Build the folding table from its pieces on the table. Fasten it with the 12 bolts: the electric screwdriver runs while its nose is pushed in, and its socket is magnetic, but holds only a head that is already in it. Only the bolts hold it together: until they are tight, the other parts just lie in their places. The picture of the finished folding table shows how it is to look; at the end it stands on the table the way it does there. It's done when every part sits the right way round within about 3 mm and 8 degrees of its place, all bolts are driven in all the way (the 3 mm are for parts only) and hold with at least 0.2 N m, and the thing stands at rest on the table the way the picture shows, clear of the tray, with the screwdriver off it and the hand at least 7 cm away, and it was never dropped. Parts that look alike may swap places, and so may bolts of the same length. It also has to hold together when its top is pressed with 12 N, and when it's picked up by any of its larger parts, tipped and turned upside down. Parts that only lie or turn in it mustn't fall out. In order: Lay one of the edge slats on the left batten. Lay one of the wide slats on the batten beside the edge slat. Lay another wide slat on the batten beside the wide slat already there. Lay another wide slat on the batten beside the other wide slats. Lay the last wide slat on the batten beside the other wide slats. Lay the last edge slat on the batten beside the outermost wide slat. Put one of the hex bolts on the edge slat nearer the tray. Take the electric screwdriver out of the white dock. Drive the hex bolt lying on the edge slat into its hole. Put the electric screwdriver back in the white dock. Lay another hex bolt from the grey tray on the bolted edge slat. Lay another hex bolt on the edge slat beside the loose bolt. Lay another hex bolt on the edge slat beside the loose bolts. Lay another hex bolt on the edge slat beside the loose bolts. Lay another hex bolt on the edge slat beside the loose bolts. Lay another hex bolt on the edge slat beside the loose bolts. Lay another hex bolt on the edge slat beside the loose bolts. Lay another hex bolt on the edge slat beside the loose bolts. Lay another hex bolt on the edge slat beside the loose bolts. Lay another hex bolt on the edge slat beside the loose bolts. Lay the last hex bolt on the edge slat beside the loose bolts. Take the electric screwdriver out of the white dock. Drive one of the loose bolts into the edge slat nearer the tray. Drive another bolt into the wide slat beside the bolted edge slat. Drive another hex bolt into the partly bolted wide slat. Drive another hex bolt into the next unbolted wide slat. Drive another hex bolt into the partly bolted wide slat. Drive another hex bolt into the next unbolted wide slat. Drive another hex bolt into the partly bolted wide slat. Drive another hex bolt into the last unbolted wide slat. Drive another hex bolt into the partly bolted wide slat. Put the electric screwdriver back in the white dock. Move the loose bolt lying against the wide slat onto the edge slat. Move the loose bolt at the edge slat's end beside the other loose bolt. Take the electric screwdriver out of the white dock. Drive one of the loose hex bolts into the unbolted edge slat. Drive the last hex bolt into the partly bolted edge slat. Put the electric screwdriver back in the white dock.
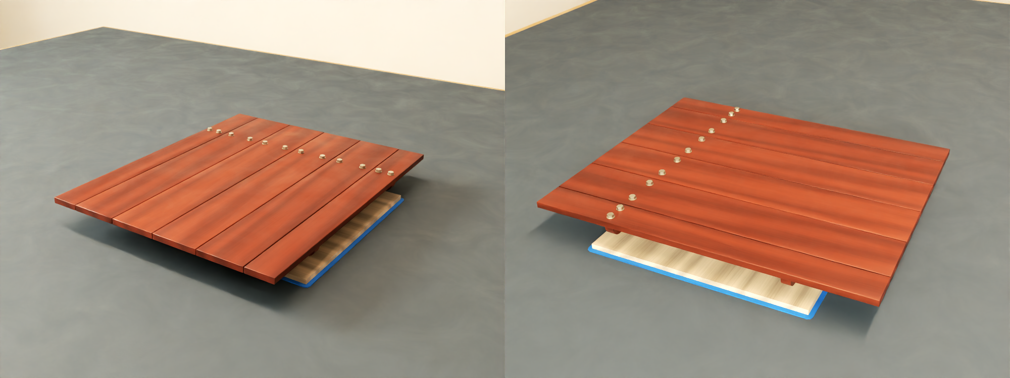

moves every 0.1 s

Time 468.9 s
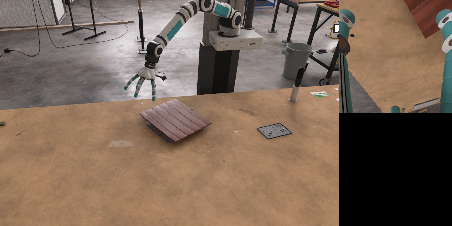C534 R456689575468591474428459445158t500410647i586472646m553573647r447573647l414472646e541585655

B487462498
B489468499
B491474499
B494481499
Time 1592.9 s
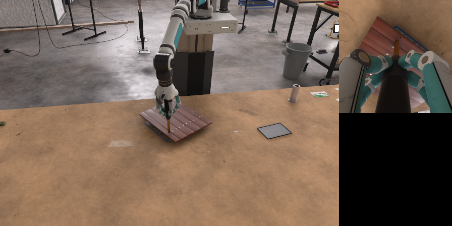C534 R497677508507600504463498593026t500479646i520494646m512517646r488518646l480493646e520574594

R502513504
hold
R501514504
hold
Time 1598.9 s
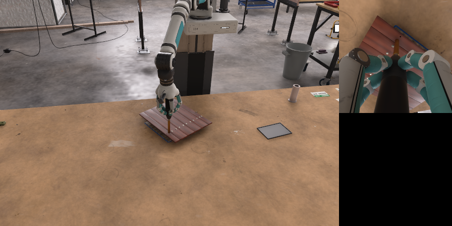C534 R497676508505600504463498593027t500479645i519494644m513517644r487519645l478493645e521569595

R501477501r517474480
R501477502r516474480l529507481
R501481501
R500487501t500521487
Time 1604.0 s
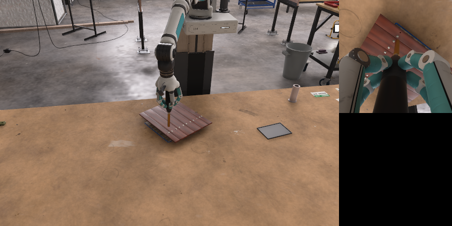C534 R497666508505600504463498593027t500478645i519494644m512517644r486518645l478493645e521563596

R502498503499497500500t499521487
R504498506498491501500t499521487r517473478
R509497510497481503500t499521487
R514498514496472505500t499521487m484479484l530507479
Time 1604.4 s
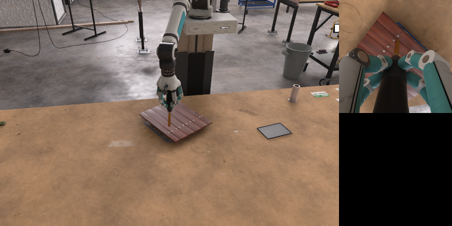C534 R499666510503600502451500587027t500478645i519494644m512517644r487518645l478493645e523558598

R517498517495465507500t499521487
R518499519495462508500t499521487
R518499520496461508500t499521487
R518499519498460509500t499521487
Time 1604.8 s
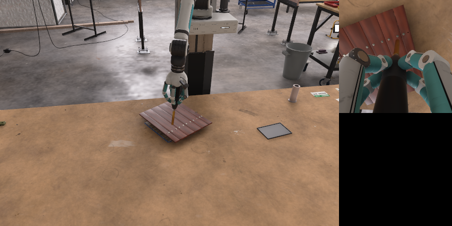C534 R506667517493599493413497549027t500478645i519494644m512517644r487518645l478493645e529544602

R518499519499460511500t499521487
R518499519500461511500t499522487
R518499520501462512500t499522487
R518499518502462513500t499521487
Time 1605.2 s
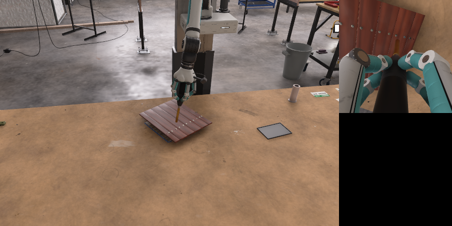C534 R513667525482597485402481493027t500478645i519494644m512517644r487518645l478493645e535535607

R518500518503462514500t499521487i474507483
R518500518504463514500t499522487l531508479
R518500519505463515500t499522487
R518500519506463516500t499522487
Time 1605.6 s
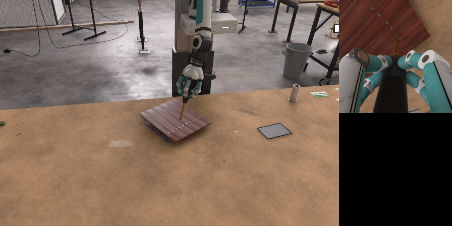C534 R521668532473593477427464442027t500478645i519493645m512517644r487518645l478493645e542529610

R518501519506464517500t499522487m484480484
R517502519507465518500t499522487i474508483
R516503518509465518500t499522487
R516504518510465519500t499522487
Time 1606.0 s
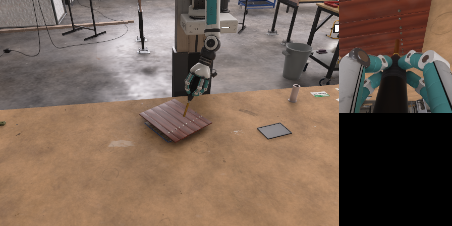C534 R528669540463588469477460411027t500478645i519493645m512517644r487518645l478493645e549527612

R516504518510466520500t499522487
R516504518510467521500t499522487
R516504518512468521500t499522487
R516505518513468522500t499522487
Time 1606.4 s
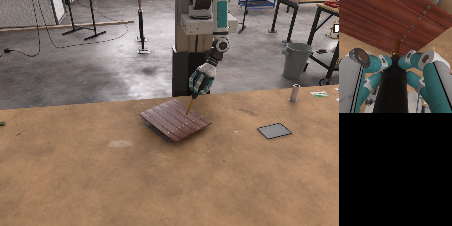C534 R534671547455581462533476409027t500478645i519494645m512517644r487518645l478493645e556528613

R516506518513469523500t499522487
R517507518514470524500t499522487
R517508517515472524500t499522487
R517508517516473524500t499522487
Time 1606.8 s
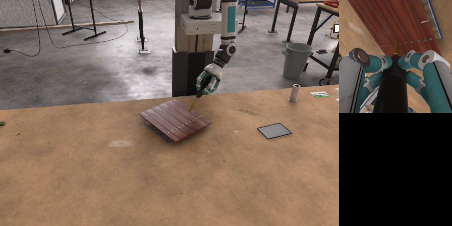C534 R541674554446572456573513432027t500478645i519494645m512517644r487518645l478493645e566532611

R516509517516473525500t499522486l531507478
R516509517517474526500t499522486
R516510517518475526500t499522486m485480484
R516510516519476527500t499522486
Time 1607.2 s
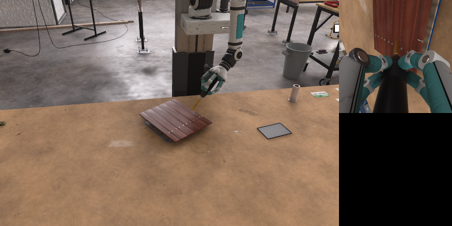C534 R548679561439562450579555472027t500479645i519494645m512517644r487518645l478493645e578540610

R516511517519477527500t499522486
R516512518519478528500t499522486i475507483
R516512518520479528500t499522486
R516512517521481529500t499522487
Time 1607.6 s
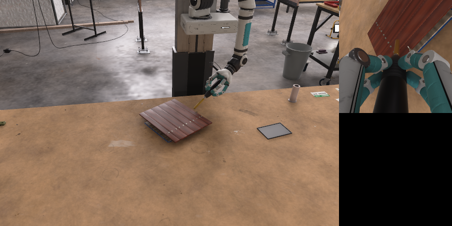C534 R555684568433551445551584515027t500479645i519494645m512517644r487518645l478493645e591551611

R516511515521482529500t499522487
R516512516522483529500t499522487
R516512516522484530500t499522487
R515512516523485530500t499522487
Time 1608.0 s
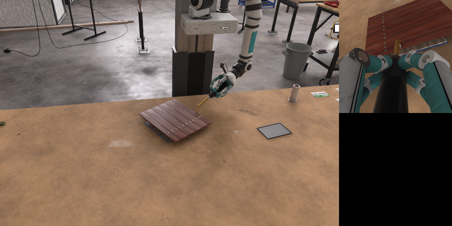C534 R562689574428538442504586551027t500479645i519494645m512517644r487518645l478493645e604563615

R515512517523486530500t499522487
R515512517523487531500t499522487m485480485r517472477
R515513517524489531500t499522487
R514514515524491531500t499522487i475507484
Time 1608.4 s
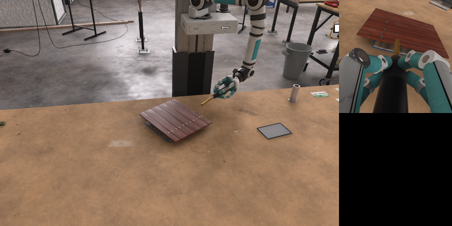C534 R569694581425525439459555573027t500479645i519494645m512517644r487518645l478493645e614577622

R508517509518493524500t499522487
R497520501510496512500t499522487
R490517494t499522487l532507478
R489510492501500500500t499522487
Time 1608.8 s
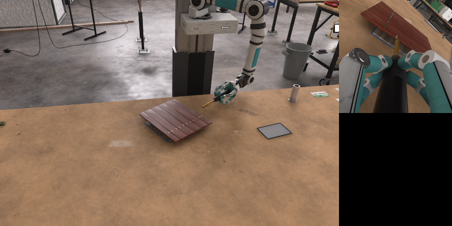C534 R570702582424519438444530577027t500478645i519494645m512517644r486518645l478493645e615588623

R492503495500500500500t499522487
Rt499522487
Rt499522487
Rt499522486
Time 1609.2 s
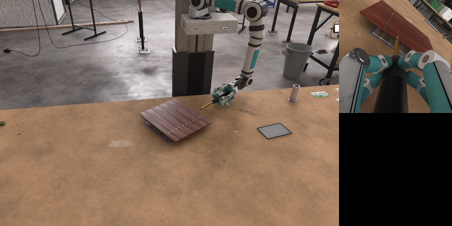C534 R568703580424518438444530577027t500478645i519494645m512517644r486518645l478493645e614590621

R499499500t499522486
Rt499522486m485481485
Rt499522486
Rt499522486l532508477
Rt499522486
Rt499522486
Rt499522487
Rt499522487
Rt499522486
Rt499522486
Rt499522486i476507484
Rt499522486
Rt499522487
Rt499522487
Rt499522487
Rt499522487
Rt499522487i476507485
Rt499522487
Rt499522487
Rt499522487
R497498500t498522487m486481486
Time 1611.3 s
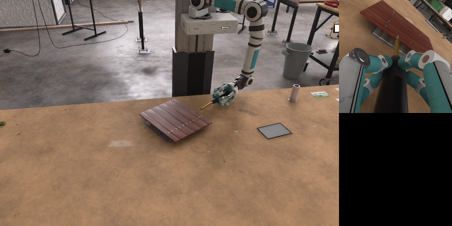C534 R568703580424519438444530577027t500479645i519494645m512517644r486518645l478493645e614590621

R495498498t498522487
R493499496t498522487
R492500495t498522487
R491500495t498522487
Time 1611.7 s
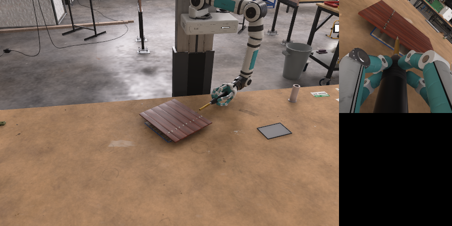C534 R565703578424519438444530577027t500479645i519494645m512517644r486518645l478493645e612590619

R492500495t498522487
R493500496t498522487
R494500497t498522487
R495500497t498522487
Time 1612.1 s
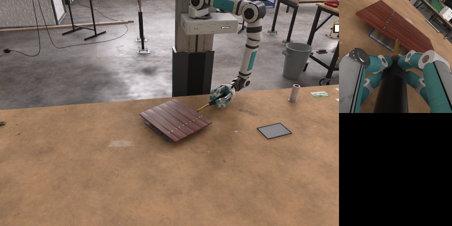C534 R563704576424519438444530577027t500479645i519494645m512517644r486518645l478493645e609590617

R496499498t498522487
R497499498t498522486
R497499499t498522486
R497500499t498522486
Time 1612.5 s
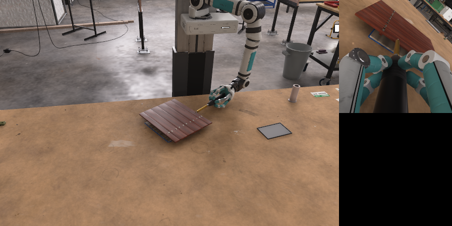C534 R562704575424519438444530577027t500479645i519494645m512517644r486518645l478493645e608591616

R497501500t498522486l533508476
R497502500t498522486
R497502499t498522486i476506485
R497501500t498522486r518472476
